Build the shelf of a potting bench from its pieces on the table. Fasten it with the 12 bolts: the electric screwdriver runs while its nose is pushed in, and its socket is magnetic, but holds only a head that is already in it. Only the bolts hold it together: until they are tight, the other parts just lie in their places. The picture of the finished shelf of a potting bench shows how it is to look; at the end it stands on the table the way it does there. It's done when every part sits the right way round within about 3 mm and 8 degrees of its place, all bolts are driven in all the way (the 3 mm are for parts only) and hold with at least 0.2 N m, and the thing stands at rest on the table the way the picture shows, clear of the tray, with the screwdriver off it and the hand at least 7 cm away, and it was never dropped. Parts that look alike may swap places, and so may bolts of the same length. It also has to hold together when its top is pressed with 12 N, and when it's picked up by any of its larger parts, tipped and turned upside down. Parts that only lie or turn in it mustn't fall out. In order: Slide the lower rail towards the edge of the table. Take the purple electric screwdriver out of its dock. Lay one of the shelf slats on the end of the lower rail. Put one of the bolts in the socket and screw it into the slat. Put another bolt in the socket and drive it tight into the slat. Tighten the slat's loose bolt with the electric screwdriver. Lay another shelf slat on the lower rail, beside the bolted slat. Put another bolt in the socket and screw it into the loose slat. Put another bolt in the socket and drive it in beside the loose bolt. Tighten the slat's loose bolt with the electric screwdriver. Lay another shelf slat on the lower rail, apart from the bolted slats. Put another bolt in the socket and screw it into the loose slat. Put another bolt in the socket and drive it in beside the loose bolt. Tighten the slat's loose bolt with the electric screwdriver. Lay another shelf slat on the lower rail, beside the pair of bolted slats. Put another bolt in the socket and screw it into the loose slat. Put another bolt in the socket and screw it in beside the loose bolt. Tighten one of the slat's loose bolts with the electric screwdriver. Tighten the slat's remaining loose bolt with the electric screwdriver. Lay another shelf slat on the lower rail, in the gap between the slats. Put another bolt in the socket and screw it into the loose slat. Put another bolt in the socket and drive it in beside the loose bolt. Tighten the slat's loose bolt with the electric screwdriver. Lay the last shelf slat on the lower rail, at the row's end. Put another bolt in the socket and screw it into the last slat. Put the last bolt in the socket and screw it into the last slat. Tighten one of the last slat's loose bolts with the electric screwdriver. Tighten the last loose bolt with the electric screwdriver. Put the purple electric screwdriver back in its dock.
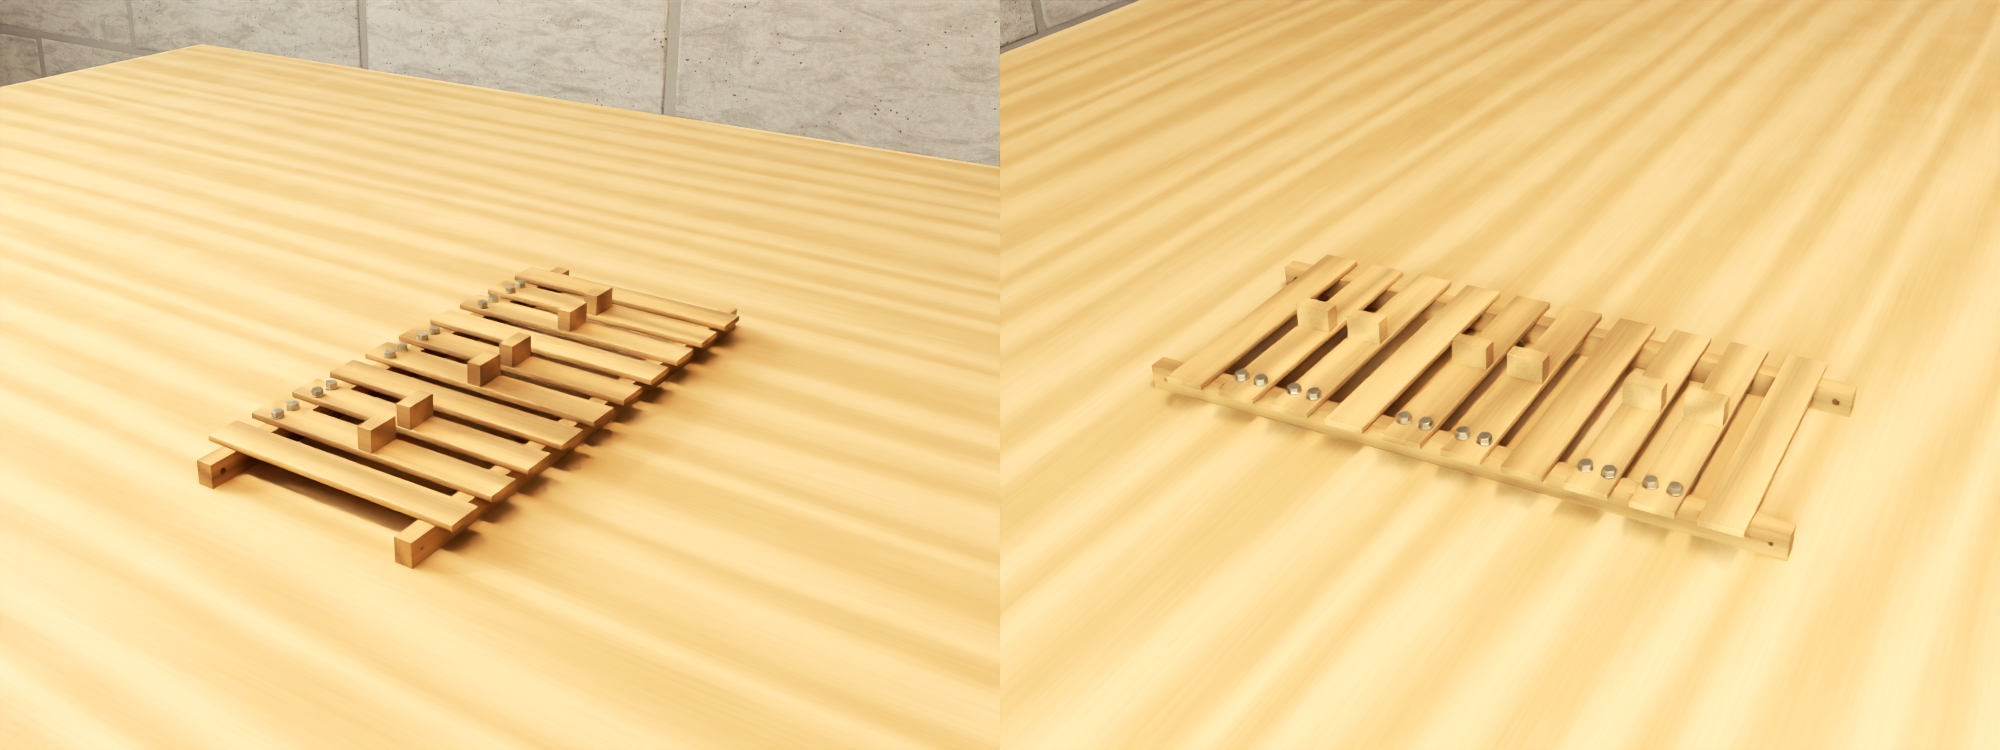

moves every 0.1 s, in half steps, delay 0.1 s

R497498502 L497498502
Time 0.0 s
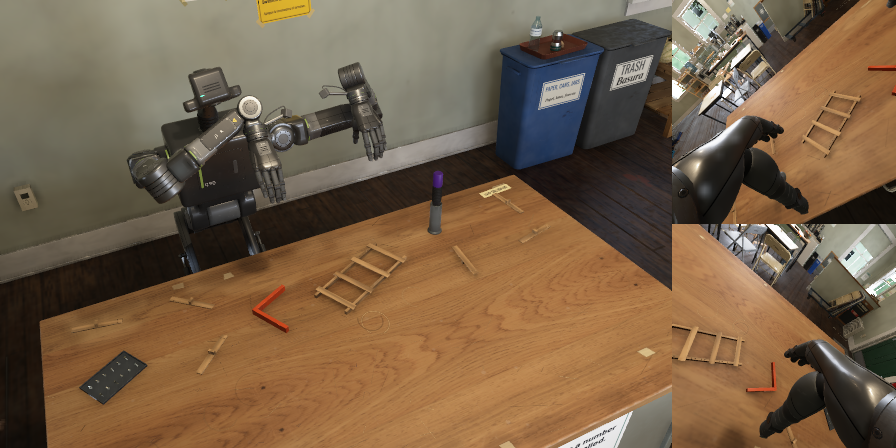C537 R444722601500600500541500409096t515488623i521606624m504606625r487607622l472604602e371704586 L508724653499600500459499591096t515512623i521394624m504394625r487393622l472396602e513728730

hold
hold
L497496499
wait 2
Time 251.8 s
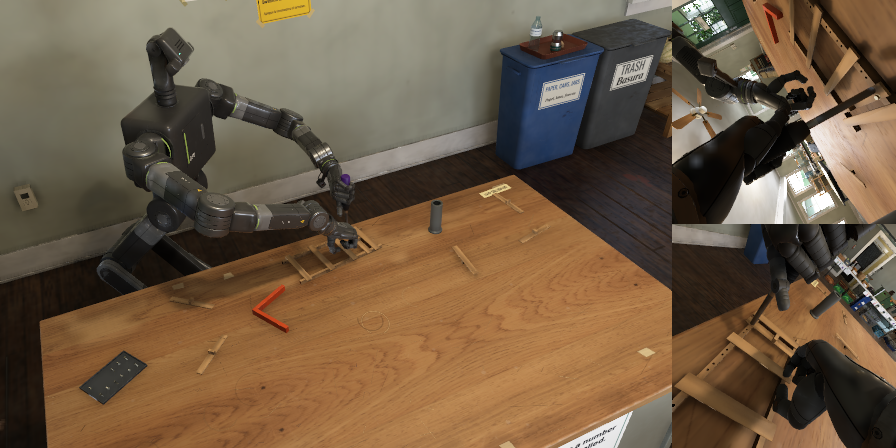C537 R489796617500600500582500557003t518534607i518561608m507543574r490540566l479539560e407719566 L505766644588527461541495591000t563403579i521466582m505472568r489473564l471455575e441751755

hold
hold
hold
hold
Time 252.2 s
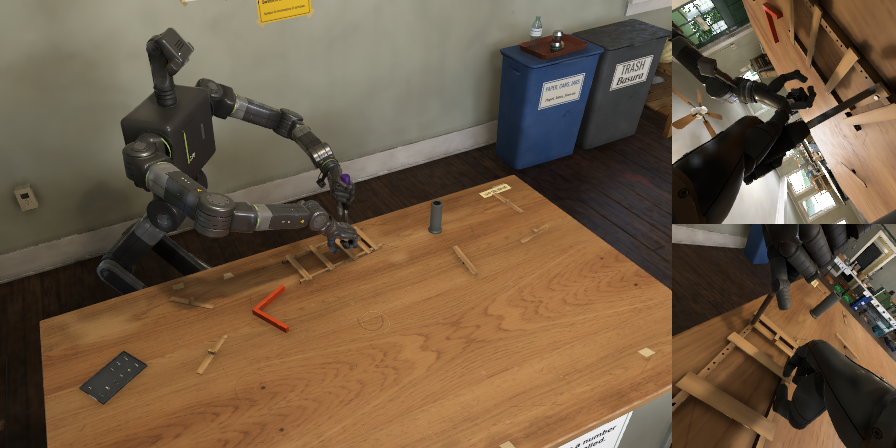C537 R489796617500600500582500557003t518534607i518561608m507543574r490540566l479539560e407719566 L505766644588527461541495591000t563403579i521466582m505472568r489473564l471455575e441751755

hold
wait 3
L501500497502500503500
L505502493507500508500
L513506486511500512500
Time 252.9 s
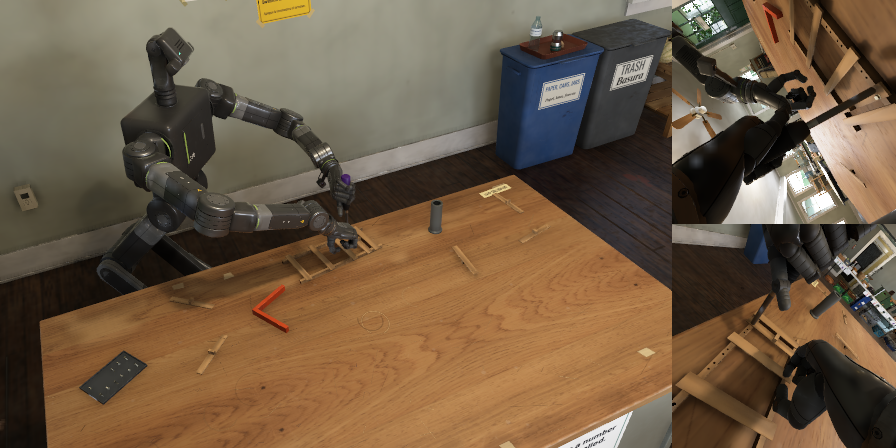C537 R489796617500600500582500557003t518534607i518561608m507543574r490540566l479539560e407719566 L506766644588528462541495591000t563403579i521466582m505472568r489473564l471455575e441751755

L519508477517500518500
L526512473522500522500
L529516470524500525500e542442445
L527518471524500525500
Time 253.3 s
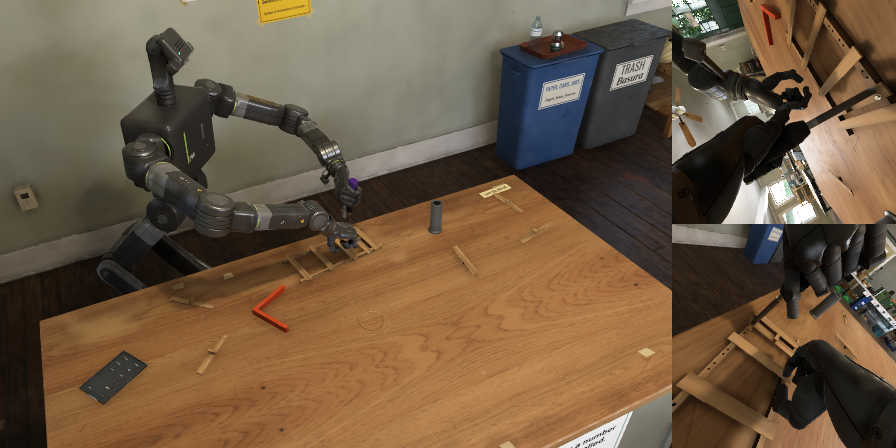C537 R489796617500600500582500557003t518534607i518561608m507543574r490540566l479539560e407719566 L510769640584543466542489590000t563403579i521466582m505472568r489473564l471455575e447743748

L527522471524500525500
L523522473523500524500
L521524476523500524500
L517520481518500519500
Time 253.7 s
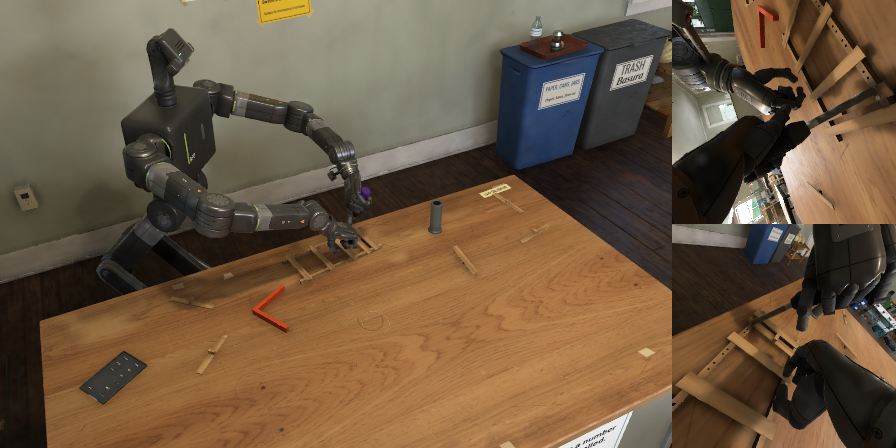C537 R489796616500600500582500557003t518534607i518561608m507543574r490540566l479539560e407719566 L515774634575562474545482587000t563403579i521466582m505472568r489473564l471455575e453735735

L513514486512500514500
L505502493507500508500
L501488497
L498472501
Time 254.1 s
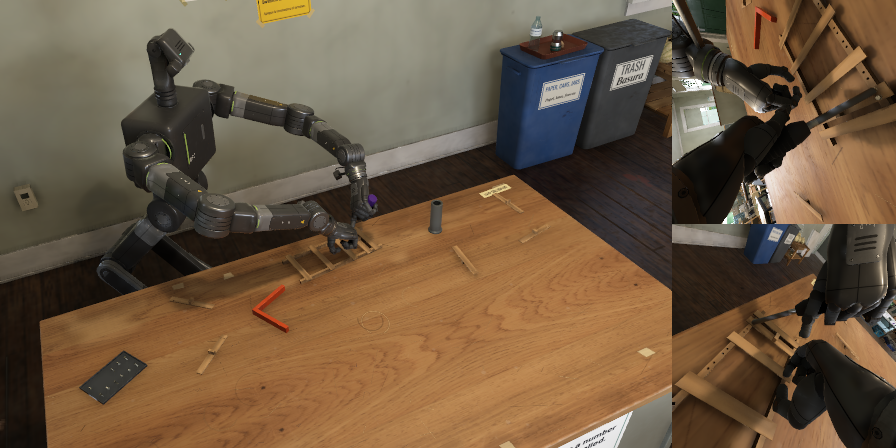C537 R489796616500600501582500557003t518534607i518561608m507543574r490540566l479539560e407719566 L517777632568570480548478585000t563403579i521466582m505472568r489473564l471455575e454732724

L498458504
L498456504
L497462502
L498476501
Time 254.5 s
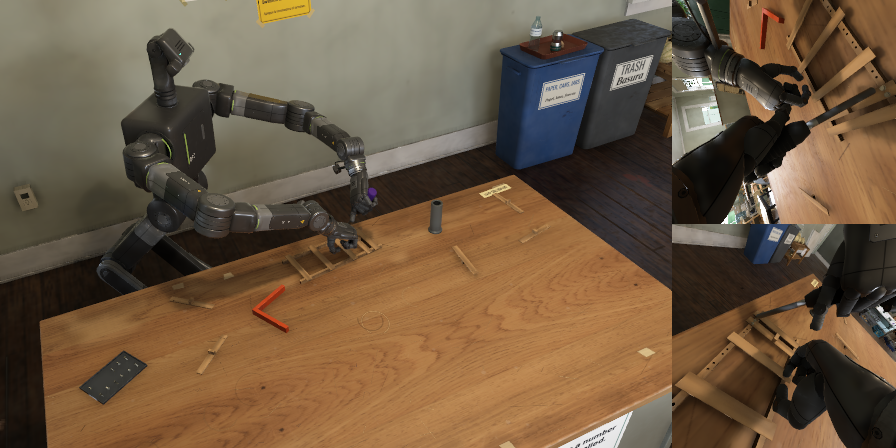C537 R489796616500600500582500557003t518534607i518561608m507543574r490540566l479539560e407719566 L517770632569570480547478586000t563403579i521466582m505472568r489473564l471455575e455729725

hold
hold
hold
L497496502
hold
L497496502
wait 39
R490494494500506500500
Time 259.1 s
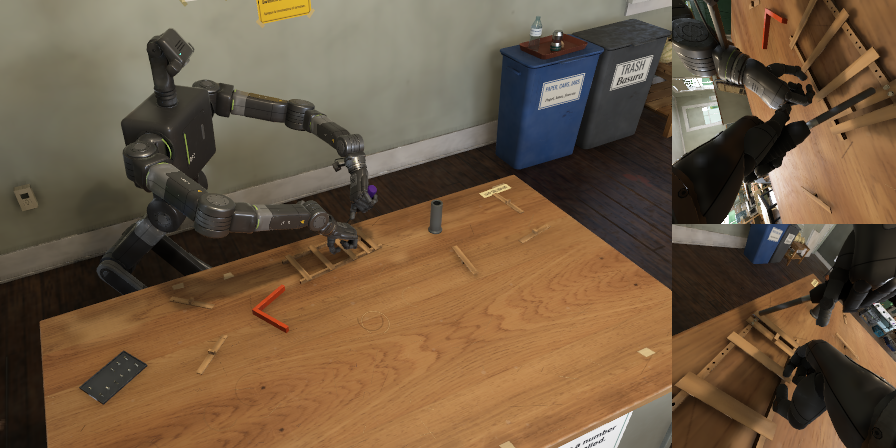C537 R489796616500600500582500557003t518534607i518561608m507543574r490540566l479539560e407719566 L517769632569570480547478586000t563403579i521466582m505472568r489473564l471455575e455728725

R482492485500512500500t500498500i500502500
R468484472500522500500
R456478463500532500500
R449476451500540500500t500498500i500502500
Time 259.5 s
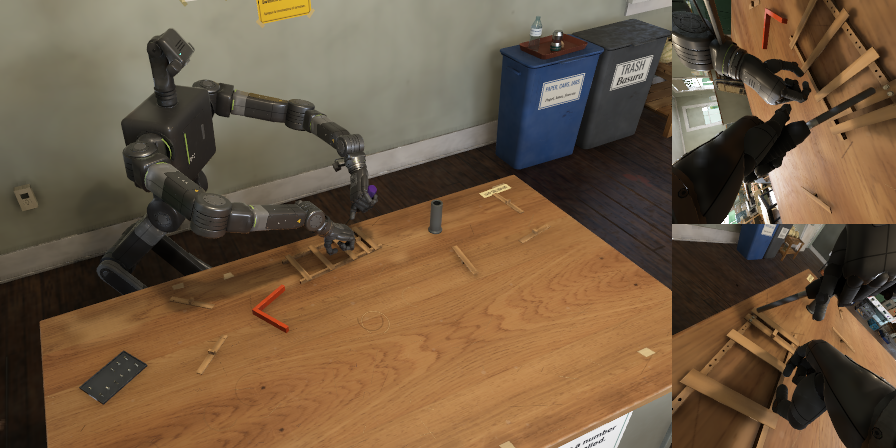C537 R486795614500600501586500551005t518532607i518562608m507543574r490540566l479539560e404717563 L517769632569570480547479586000t563403579i521466582m505472568r489473564l471455575e455728725

R445478444500542500500i499501500
R444480443500542500500t500498500i499502500e440490456
R444476447500542500500
R445476449500542500500i500501500
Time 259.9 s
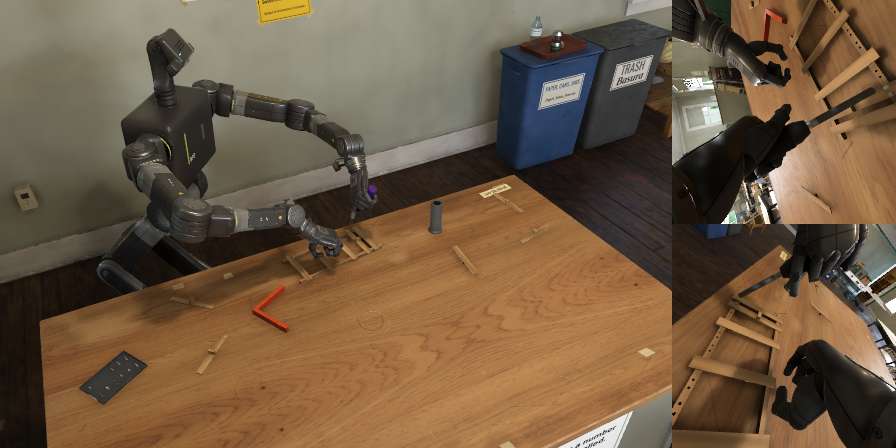C537 R476791603500600501597500525008t518530607i518564608m507543574r490540566l479539560e393713553 L517769632569570480547478586000t563403579i521466582m505472568r489473564l471455575e455728725

R443480450501542502500
R445484449501542502500
R445486449499540503500
R447488448498542501500e451496480
